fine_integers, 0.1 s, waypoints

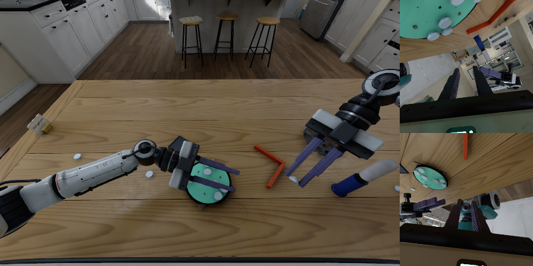R 313 -249 177, -44 53 -73, -74 -67 -5, 26. L 322 -93 132, -24 -95 -18, 88 -29 37, 37. Base. Head 0 50. Camera 147 0 550, 64 0 -77, 0 -100 0
31276,-24858,17664,-24253,10499,9329,2568,32239,-9268,13169,16666,8440,-10309,3682,0,0,0,-5,8730

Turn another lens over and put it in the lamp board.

34238,-20626,18369,-23339,10484,10601,2320,31987,-9534,13835,14340,11145,-12725,4082,21,-6,-10,-13,8732
